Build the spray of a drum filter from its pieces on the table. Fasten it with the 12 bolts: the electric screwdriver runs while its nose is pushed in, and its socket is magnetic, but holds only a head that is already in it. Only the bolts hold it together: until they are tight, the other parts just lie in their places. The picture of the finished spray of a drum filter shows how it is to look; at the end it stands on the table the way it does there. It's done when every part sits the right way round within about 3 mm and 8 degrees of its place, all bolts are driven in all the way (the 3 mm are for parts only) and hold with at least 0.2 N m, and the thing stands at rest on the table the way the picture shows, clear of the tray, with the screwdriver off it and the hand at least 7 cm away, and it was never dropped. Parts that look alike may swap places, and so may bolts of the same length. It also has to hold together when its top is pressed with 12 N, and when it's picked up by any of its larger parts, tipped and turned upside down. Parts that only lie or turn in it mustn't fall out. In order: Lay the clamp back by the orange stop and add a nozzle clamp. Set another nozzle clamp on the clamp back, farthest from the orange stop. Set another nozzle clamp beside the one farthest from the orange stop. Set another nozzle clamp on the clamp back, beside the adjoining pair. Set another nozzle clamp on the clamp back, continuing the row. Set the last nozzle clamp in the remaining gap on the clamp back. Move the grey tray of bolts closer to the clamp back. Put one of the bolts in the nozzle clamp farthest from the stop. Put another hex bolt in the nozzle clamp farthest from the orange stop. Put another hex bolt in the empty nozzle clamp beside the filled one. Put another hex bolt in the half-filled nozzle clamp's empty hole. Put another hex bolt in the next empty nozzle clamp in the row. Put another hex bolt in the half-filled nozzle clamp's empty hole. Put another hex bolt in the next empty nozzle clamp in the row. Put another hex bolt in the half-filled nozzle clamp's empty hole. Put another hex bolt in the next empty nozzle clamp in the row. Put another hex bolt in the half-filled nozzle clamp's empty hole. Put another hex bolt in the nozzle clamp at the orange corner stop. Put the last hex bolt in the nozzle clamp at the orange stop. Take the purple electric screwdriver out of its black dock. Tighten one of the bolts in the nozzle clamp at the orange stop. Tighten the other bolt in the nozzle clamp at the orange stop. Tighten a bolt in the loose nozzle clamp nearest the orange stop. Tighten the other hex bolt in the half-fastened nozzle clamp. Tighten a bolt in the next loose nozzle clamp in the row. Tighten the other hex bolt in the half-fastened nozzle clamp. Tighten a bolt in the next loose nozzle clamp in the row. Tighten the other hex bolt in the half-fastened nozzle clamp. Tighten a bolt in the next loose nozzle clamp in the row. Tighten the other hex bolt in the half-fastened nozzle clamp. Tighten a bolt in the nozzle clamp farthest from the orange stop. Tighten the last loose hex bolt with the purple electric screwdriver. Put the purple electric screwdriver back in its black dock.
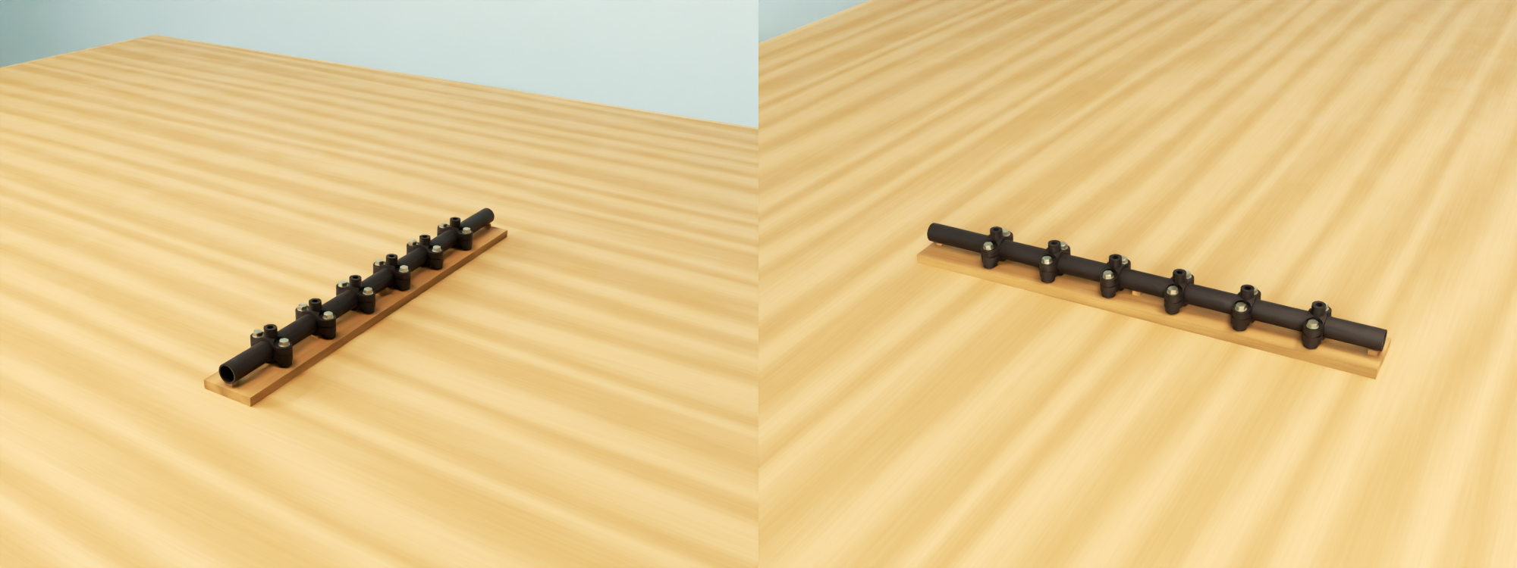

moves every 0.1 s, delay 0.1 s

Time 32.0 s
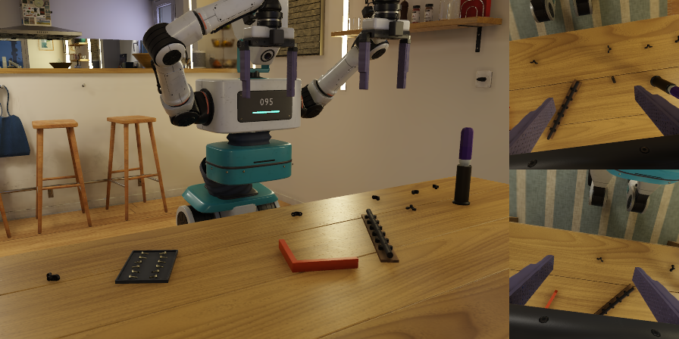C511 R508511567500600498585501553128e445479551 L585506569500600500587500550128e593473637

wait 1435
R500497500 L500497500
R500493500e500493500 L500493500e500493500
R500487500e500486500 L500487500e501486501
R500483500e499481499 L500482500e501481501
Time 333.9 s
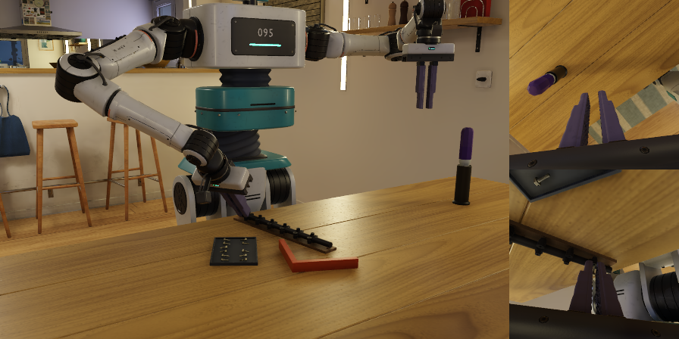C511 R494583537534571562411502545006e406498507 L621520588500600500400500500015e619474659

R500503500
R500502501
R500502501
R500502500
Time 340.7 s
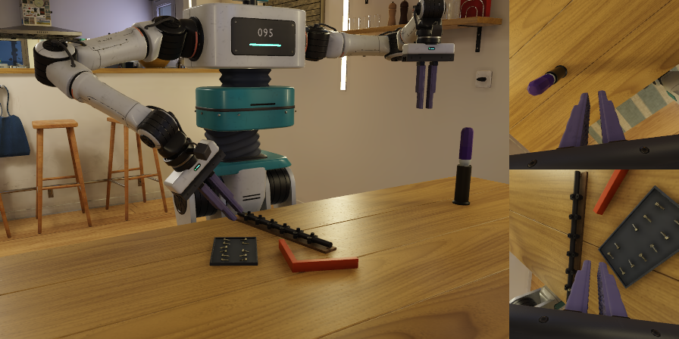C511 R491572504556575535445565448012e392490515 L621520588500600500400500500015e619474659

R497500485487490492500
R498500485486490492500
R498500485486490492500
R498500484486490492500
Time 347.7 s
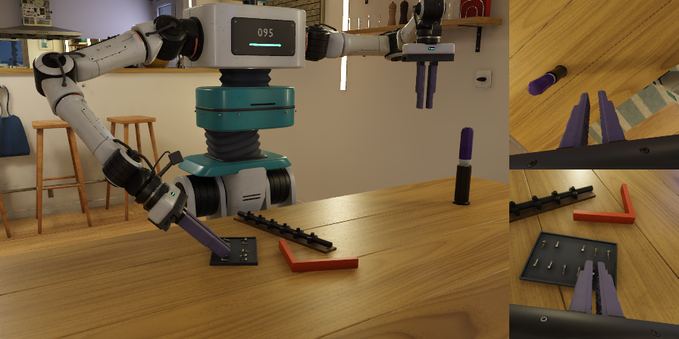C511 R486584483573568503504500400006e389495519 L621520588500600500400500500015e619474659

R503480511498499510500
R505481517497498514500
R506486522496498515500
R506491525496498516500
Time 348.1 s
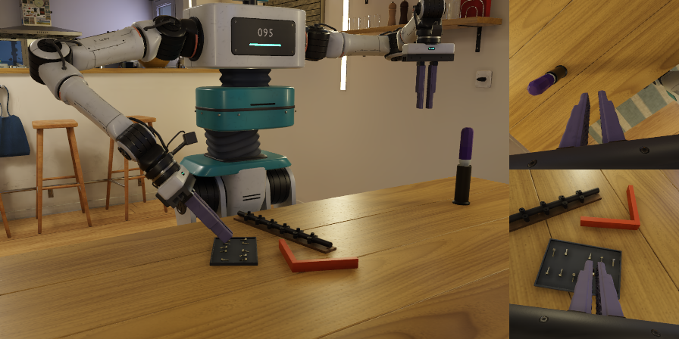C511 R488577490559581501507496400006e388487518 L621520588500600500400500500015e619474659

R507494528496498517500e511499489
R507496529496498518500
R507496529496498518500
R508497530496498518500
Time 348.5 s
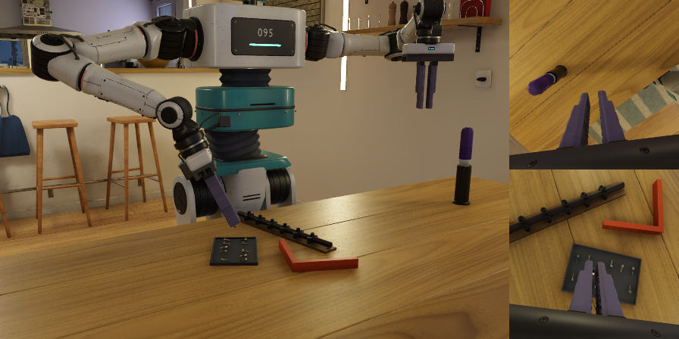C511 R491574503535593497512492401006e395489512 L621520588500600500400500500015e619474659

R508498530496498518500
R507498530496498519500
R507498531497498519500e557515477
R507497531497498519500
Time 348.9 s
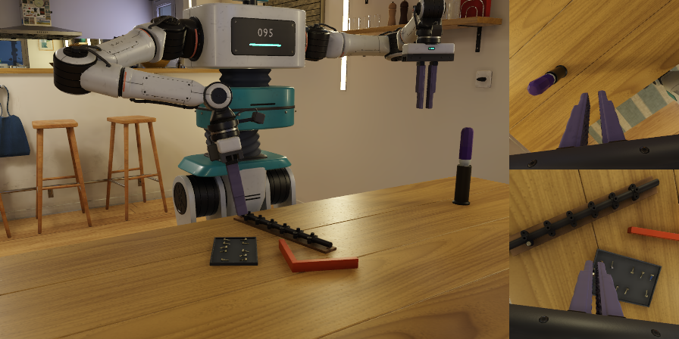C511 R495574515512599492517490402006e416496502 L621520588500600500400500500015e619474659

R506497531497498519500e568509485
R505498532498497519500
R505499531498497519500
R506500531498497518500e568503506
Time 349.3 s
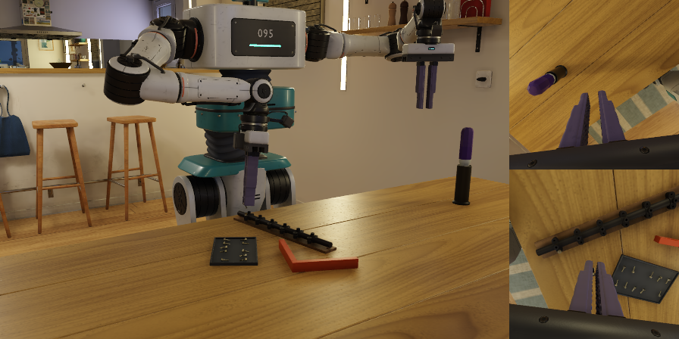C511 R498573530480597487524492403006e446501498 L621520588500600500400500500015e619475659

R507503531498498518500e569494510
R506506529499498518500e564492515
R504513524499498516500e555494518
R503517517499498513500e543495518
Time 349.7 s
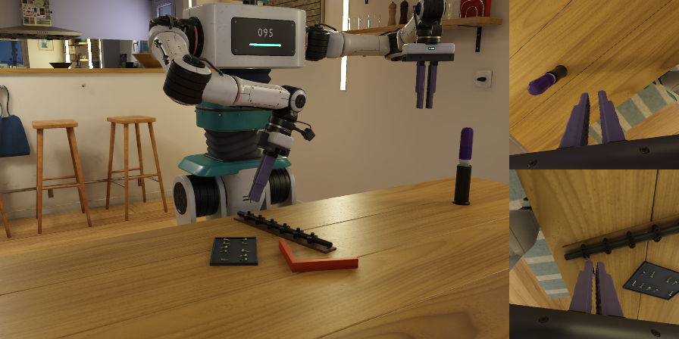C511 R500575542458589484528496404006e474498504 L621520588500600500400500500015e619474659

R502516508500499508500e525496512
R501513502
R500508500
hold
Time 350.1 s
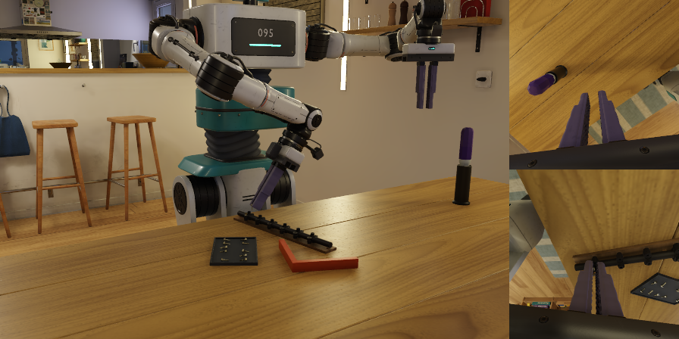C511 R500582545449584483530499404006e481498508 L621520588500600500400500500015e619474659

R500501500
hold
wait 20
R500501500
R500502500
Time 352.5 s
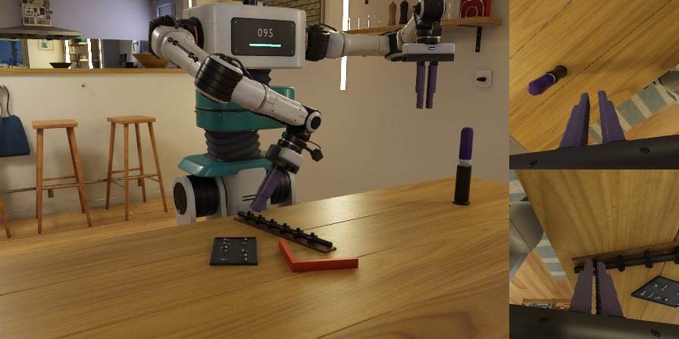C511 R500582545449584483529499404006e481499508 L621520588500600500400500500015e619474659

R500502500
R500502500
R500502500
R500502500
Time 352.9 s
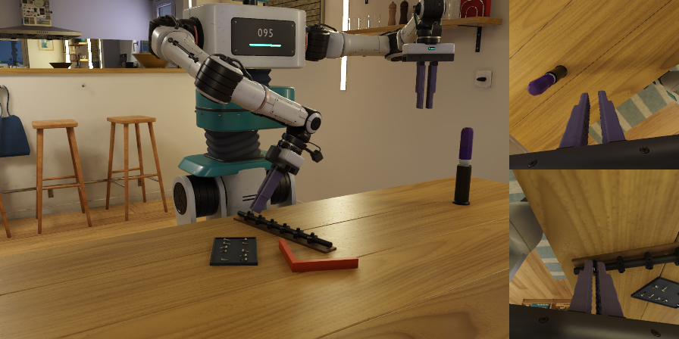C511 R500583545449584483529499404006e481499508 L621520588500600500400500500015e619474659

R500502500
hold
R500502500500500500500
hold
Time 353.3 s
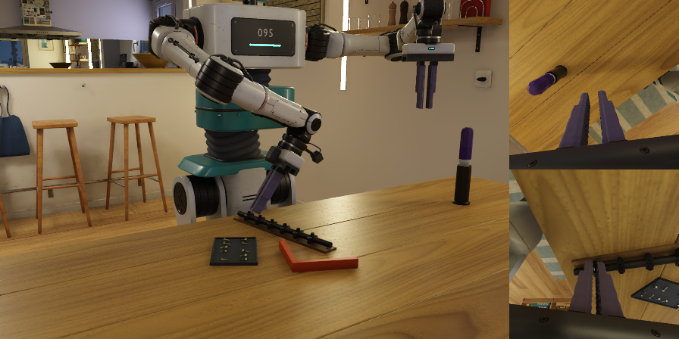C511 R500584545448584483529499404006e481499508 L621520588500600500400500500015e619474659

hold
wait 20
R500500499
hold
hold
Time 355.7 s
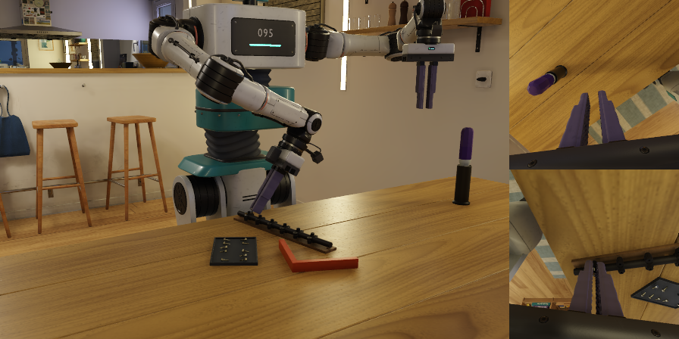C511 R500584544449584483529499404006e481499508 L621520588500600500400500500015e619474659

R501500500
hold
R500501500
hold
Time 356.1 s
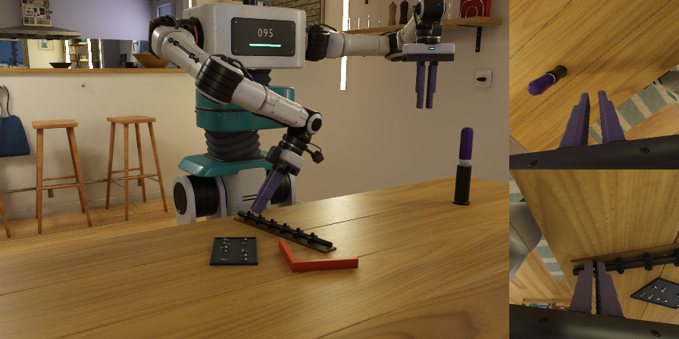C511 R501584544449584483529499404006e481499508 L621520588500600500400500500015e619474659

R500502500
hold
hold
hold
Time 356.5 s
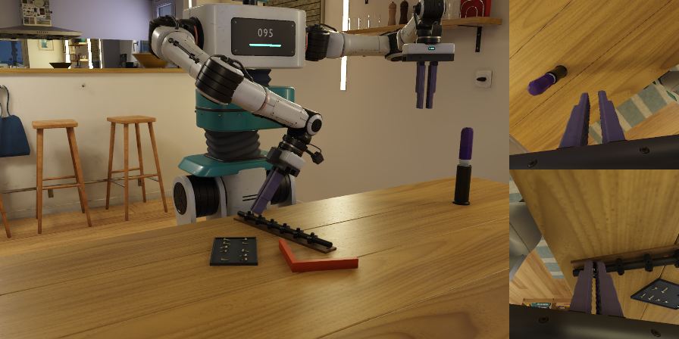C511 R500584544449584483530499404006e481499508 L621520588500600500400500500015e619474659

hold
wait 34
R499501500
R499502501500500500514
R499502501500500500504
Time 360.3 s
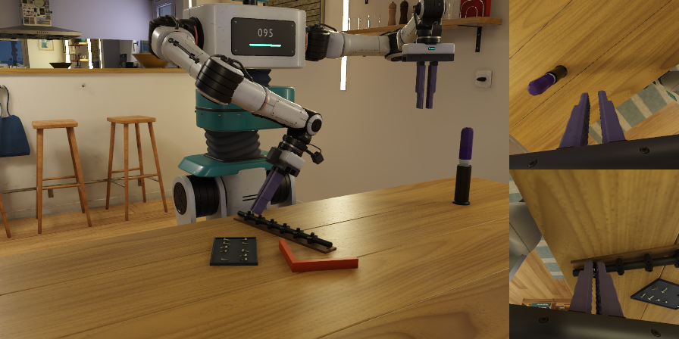C511 R500584545449584483529499404006e481500508 L621520588500600500400500500015e619474659

hold
hold
hold
hold
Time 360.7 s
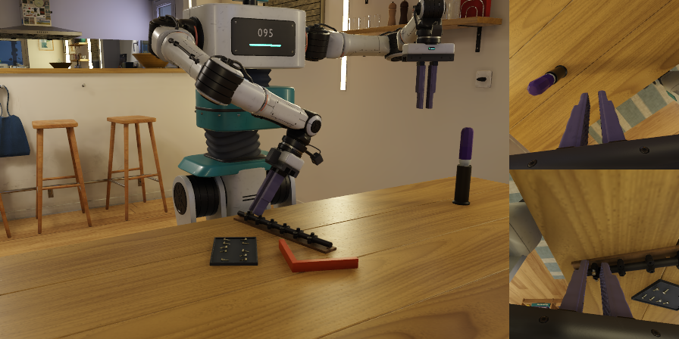C511 R500585545449584483530499404010e481500509 L621520588500600500400500500015e619474659

R500499499
R501494500
R502488499500501500503
R501481491501502501500e502478493
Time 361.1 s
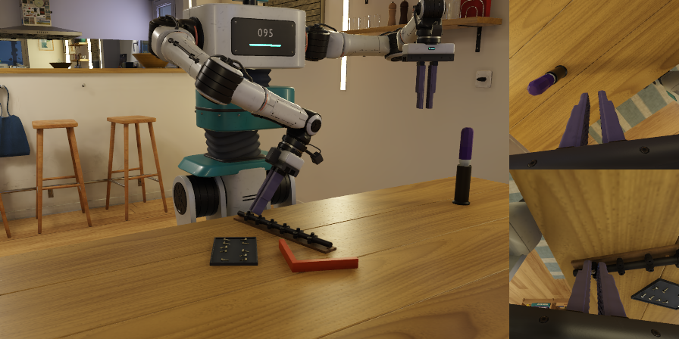C511 R500583545449584483529499404010e481498508 L621520588500600500400500500015e619474659

R499476480501504502500
R493481467500507503500
R486489456500508504500
R484495451501508504500
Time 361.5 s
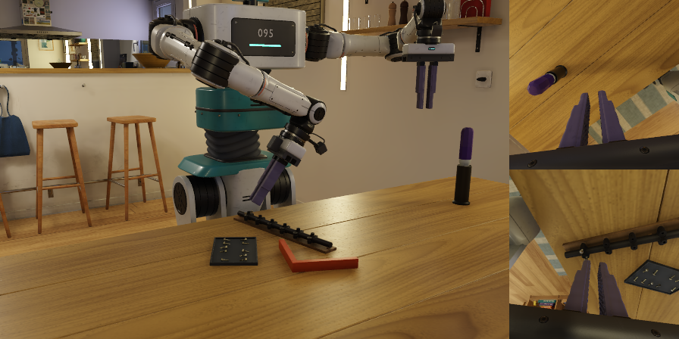C511 R498575533445583488522500402013e474489501 L621520588500600500400500500015e619475659

R483499450501507504500
R482500449500507505500
R482500450499507505500
R483502451499507504500
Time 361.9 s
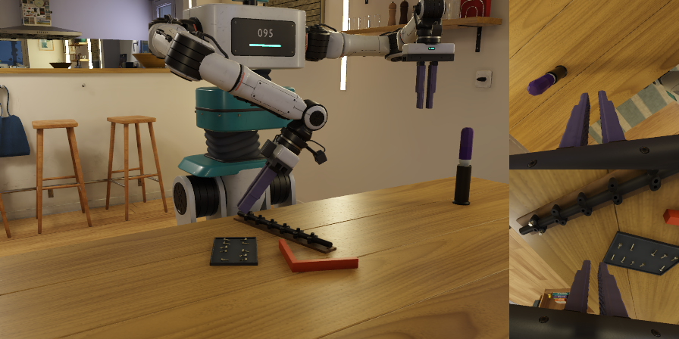C511 R491574511438579496510503401013e464486497 L621520588500600500400500500015e619474659

R485505453499507504500
R487510460499506504500
R490515469499504503500
R494518481499502502500
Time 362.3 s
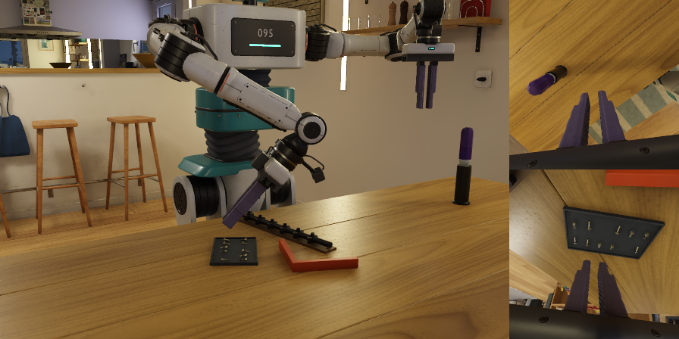C511 R484577492434575503499503400013e463489497 L621520588500600500400500500015e619475659

R498518492499501501500
R500514498499501501500
R501509499499500500500
hold
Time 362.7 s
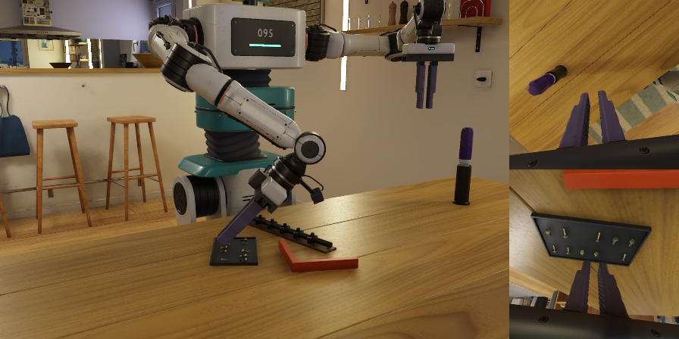C511 R483584488432573504497502400013e465493499 L621520588500600500400500500015e619475659

hold
hold
R500500500
hold
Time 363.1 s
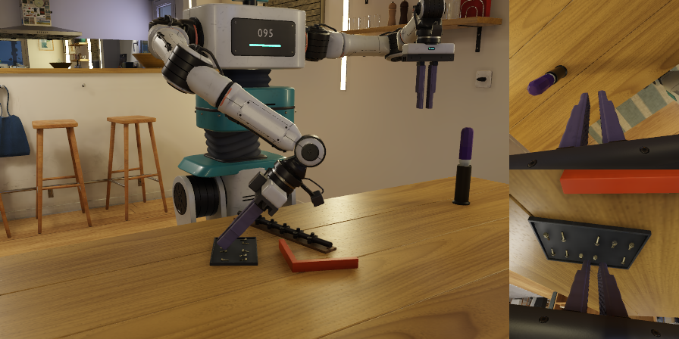C511 R483584488432574503497502400013e465493499 L621520588500600500400500500015e619475659

hold
hold
hold
hold
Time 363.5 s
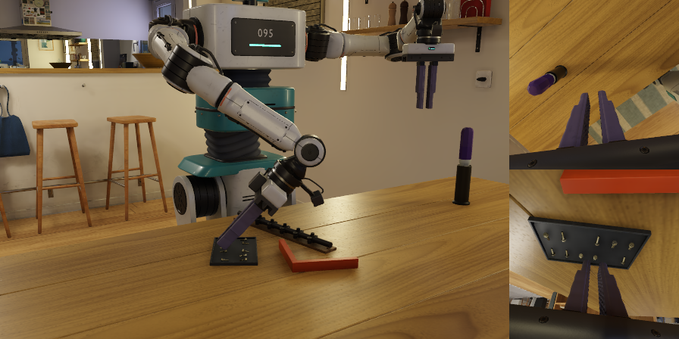C511 R483584488432574503497502400013e465493499 L621520588500600500400500500015e619475659

hold
hold
hold
hold
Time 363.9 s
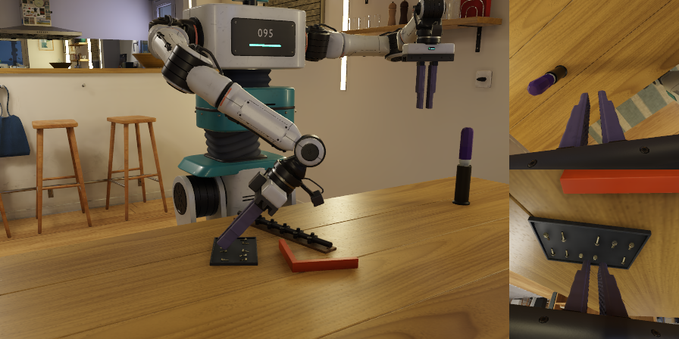C511 R483584488432574503497502400013e465493499 L621520588500600500400500500015e619475659

hold
hold
hold
hold
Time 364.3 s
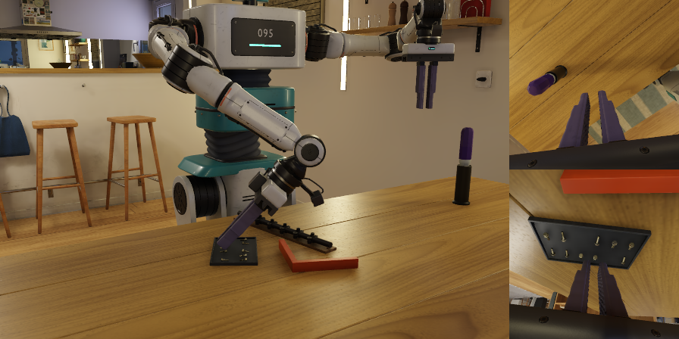C511 R483584488432574503497502400013e465493499 L621520588500600500400500500015e619475659

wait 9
R500502500500501500500
R500504500500502500500
R500505501
R500506501500501500500
R500505500
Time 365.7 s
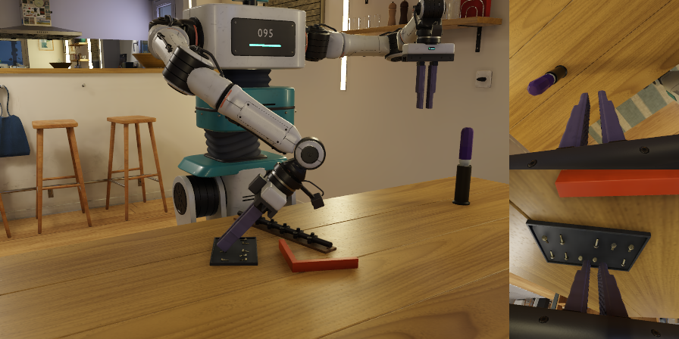C511 R483587488432574505495502400013e466495500 L621520588500600500400500500015e619475659

R500503500
hold
R500501500500500500487
hold
hold
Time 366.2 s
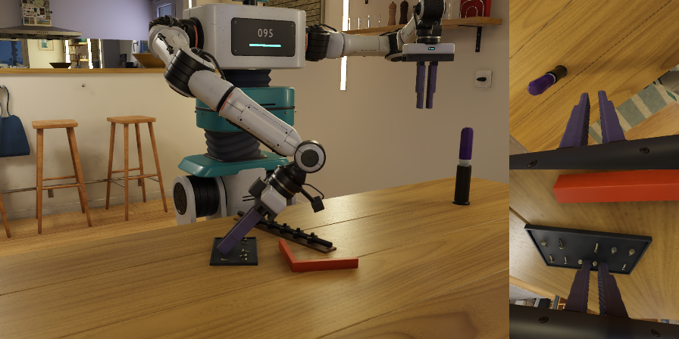C511 R483587488432573505495501400013e466495500 L621520588500600500400500500015e619474659

hold
hold
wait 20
R500500501
R500495501500500499500
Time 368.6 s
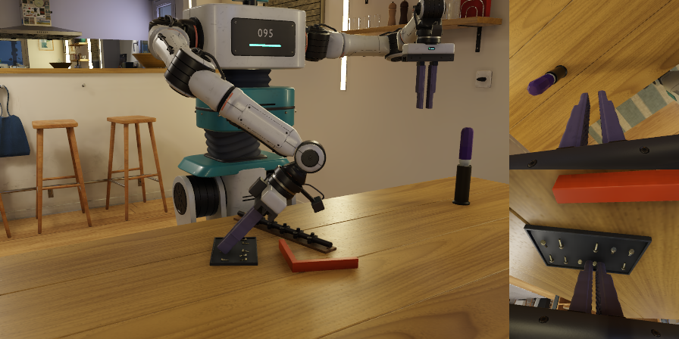C511 R483587488432573505495501400006e466495500 L621520588500600500400500500015e619475659

R500489501501500497500
R501483504503499492500
R502482509504498487500e469476487
R504485514505498484500
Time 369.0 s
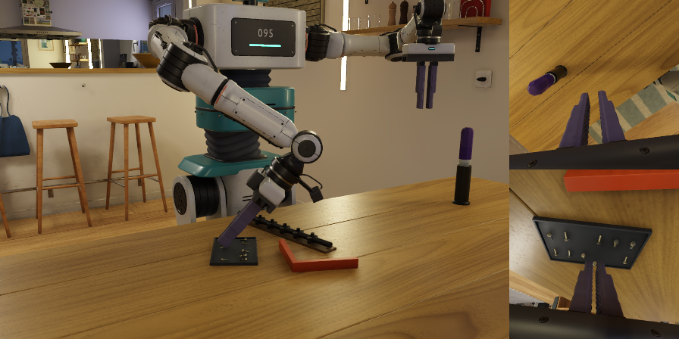C511 R484582490439579505497504400006e457488496 L621520588500600500400500500015e619474659

R506488519505497483500
R507492521505497483500
R508494521505497483500
R508495521505497483500
